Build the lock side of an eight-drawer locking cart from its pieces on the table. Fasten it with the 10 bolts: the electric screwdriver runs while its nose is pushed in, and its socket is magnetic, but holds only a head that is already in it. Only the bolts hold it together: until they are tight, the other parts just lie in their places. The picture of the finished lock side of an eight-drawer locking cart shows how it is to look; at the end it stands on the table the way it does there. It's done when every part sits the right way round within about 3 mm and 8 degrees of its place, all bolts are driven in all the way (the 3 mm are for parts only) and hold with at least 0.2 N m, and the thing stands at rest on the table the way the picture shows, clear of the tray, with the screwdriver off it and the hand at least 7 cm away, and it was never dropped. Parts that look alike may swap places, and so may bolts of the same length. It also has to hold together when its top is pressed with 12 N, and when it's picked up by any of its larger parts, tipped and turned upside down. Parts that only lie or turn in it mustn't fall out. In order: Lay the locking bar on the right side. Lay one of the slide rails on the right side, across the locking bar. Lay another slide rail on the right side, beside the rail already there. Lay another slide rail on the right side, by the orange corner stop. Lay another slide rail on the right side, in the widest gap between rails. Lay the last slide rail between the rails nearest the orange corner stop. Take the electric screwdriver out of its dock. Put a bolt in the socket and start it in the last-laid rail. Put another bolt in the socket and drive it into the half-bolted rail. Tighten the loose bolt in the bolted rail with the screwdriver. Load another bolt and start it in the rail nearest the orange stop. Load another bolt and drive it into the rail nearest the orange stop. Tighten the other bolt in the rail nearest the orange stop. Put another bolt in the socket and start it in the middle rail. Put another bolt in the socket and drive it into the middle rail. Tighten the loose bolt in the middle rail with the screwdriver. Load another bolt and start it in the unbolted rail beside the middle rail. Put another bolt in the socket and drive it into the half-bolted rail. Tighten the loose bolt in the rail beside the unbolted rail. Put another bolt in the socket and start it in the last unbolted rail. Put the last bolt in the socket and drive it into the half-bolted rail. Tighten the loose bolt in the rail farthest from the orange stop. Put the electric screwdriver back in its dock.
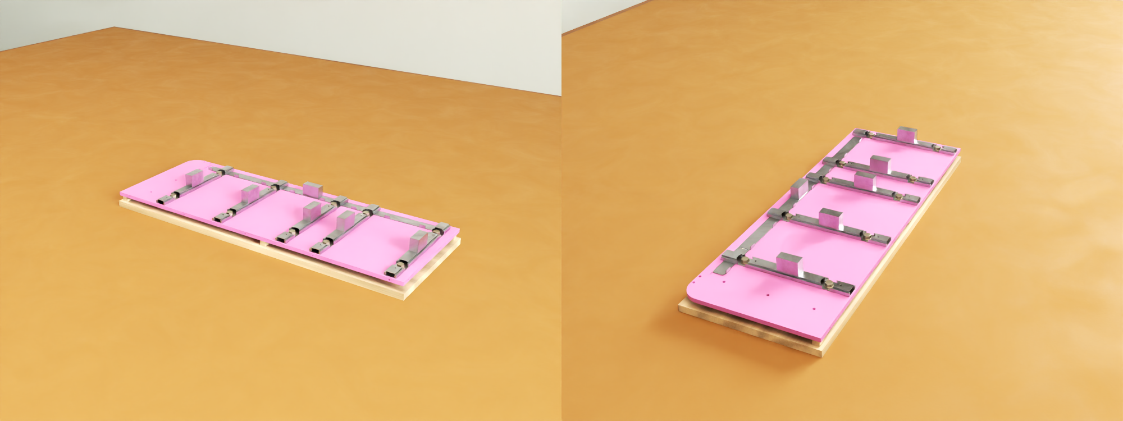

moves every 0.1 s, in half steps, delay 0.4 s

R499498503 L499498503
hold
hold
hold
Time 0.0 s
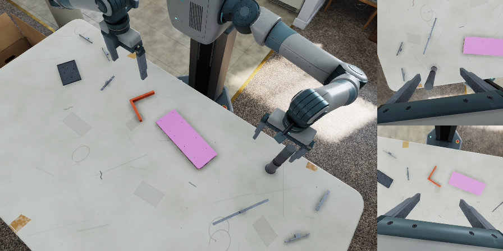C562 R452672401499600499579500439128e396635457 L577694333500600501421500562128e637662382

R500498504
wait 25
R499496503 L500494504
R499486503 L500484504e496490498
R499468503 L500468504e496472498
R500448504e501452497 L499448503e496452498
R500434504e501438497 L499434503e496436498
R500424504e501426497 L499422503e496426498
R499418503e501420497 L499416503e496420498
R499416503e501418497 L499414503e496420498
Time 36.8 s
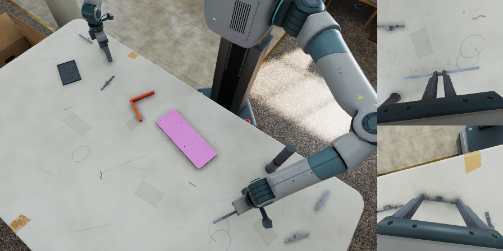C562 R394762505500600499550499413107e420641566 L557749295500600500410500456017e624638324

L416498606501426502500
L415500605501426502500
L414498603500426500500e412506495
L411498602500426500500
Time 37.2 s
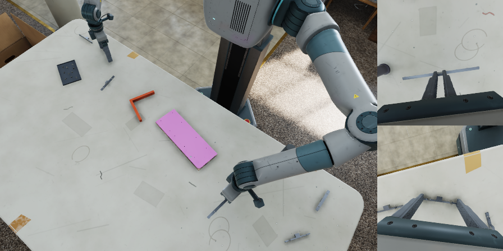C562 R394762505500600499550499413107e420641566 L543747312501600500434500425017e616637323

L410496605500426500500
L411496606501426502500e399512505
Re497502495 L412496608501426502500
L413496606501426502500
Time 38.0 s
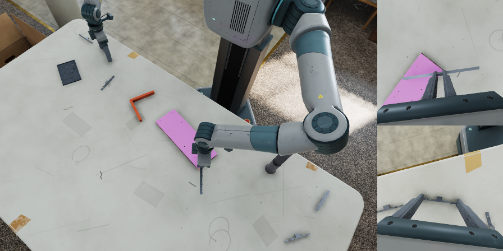C562 R394762505500600499550499413107e420641566 L516747343500600500505500400017e586639323

L437504578500444500500
L455516558501458502500
L473532534501474502500
L488540519
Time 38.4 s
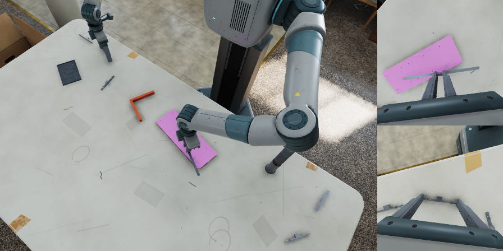C562 R394762505500600499550499413107e420640566 L502747359500600500544500410017e569643327

L495536507
L499524503
L500512500498500501500
hold
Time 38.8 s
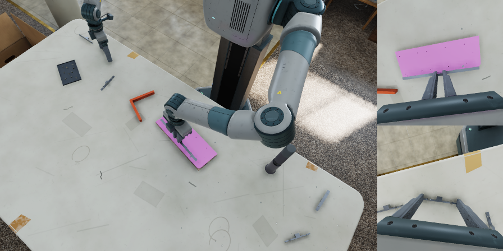C562 R394762505500600499550499413107e420640566 L494750369500600501563500422017e562648330

hold
hold
hold
hold
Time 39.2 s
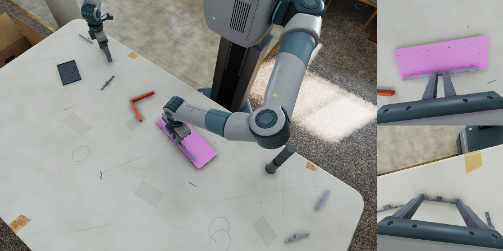C562 R394762505500600499550499413107e420640566 L494754369500600501564500423017e561651331

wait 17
L504500500504498495500
L505504497508500491500
L507508496512500484500
L506510494515500482500
L507510496512500484500e481510511
L503510498
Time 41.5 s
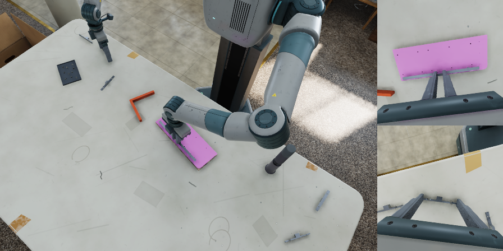C562 R394762505500600499550499413107e420640566 L494755369502600502564500423017e561651331

L504508500
L503506501500500500500
hold
L503500501
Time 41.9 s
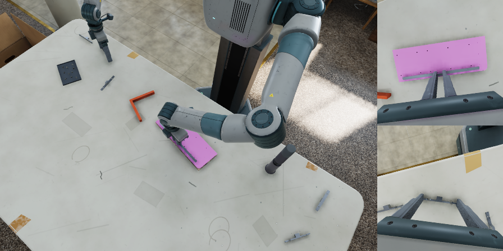C562 R394762505500600499550499413107e420640565 L494756368510599508564500423017e558652333

hold
hold
hold
hold
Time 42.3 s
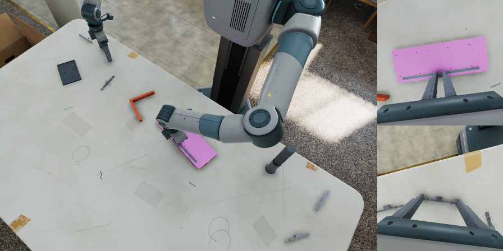C562 R394762505500600499550499413107e420640565 L494757368511599509564500423017e558653333

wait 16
L504500500
hold
L504502500
hold
hold
hold
hold
hold
hold
hold
hold
hold
hold
hold
hold
hold
hold
L503502501
L500502500
L498502501
L497502502
L497502502
L497502502
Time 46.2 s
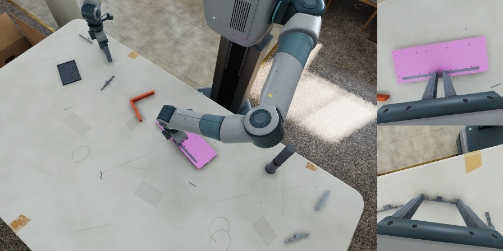C562 R394762505500600499550499413107e420640565 L494757368511599509564500423017e558653333

L498502501
L500502500
L500502500498500501500
L500502500496500505500
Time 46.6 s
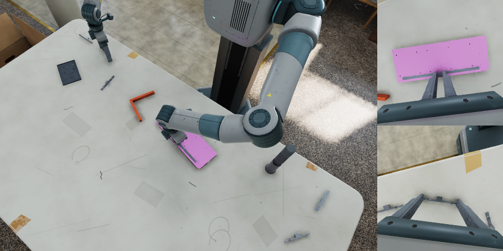C562 R394762505500600499550499413107e420640565 L494757368511599509564500423017e557653333

L500502500493500508500
L500502500490500510500
L501502502490500510500
L501502502491500512500
L501502502492500509500
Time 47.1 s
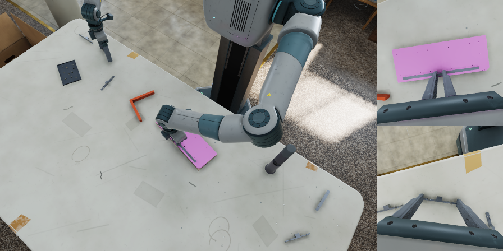C562 R394762505500600499550499413107e420640565 L494757368510599508564500423017e558653333

L501502502495500507500
hold
L501502502499500503500
hold
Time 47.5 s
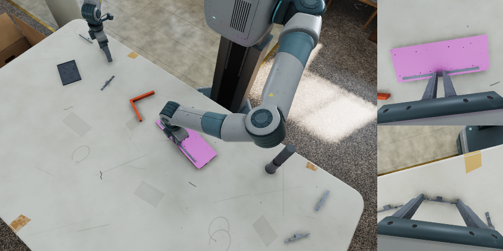C562 R394762505500600499550499413107e420640565 L494758368504600503564499423017e559652332

hold
hold
hold
hold
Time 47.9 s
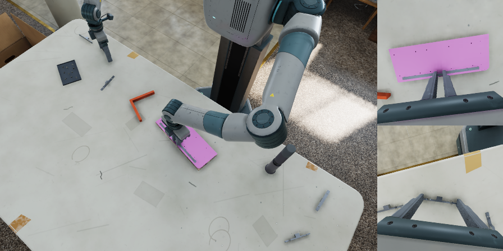C562 R394762505500600499550499413107e420640565 L494758368502600501564499423017e560652332

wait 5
L500502500501500502515
L498500501501500502509
hold
L501496502
hold
hold
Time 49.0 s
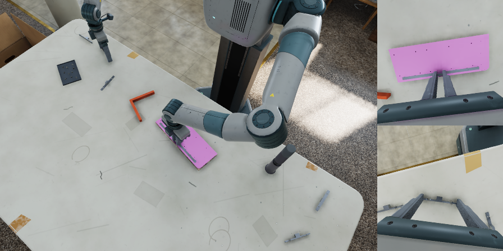C562 R394762505500600499550499413107e420640565 L494758368502600501564500423032e560652332

hold
hold
hold
hold
